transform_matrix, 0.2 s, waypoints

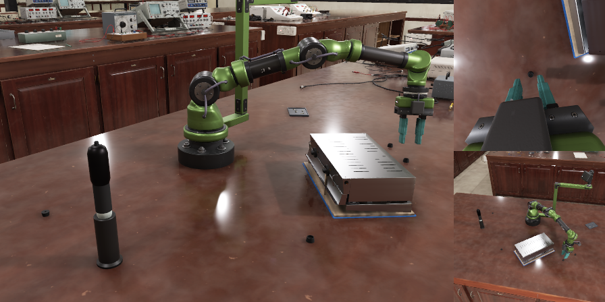R 483 353 70, 8 -15 -99, -87 -50 0, 34. Camera 789 -906 479, -58 74 -35, 79 62 0
matrix: 0.489 -0.868 0.084 0.483 -0.855 -0.496 -0.150 0.353 0.171 0.002 -0.985 0.070; gripper: 0.034

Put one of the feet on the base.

matrix: 0.490 -0.868 0.083 0.482 -0.855 -0.497 -0.150 0.352 0.171 0.002 -0.985 0.064
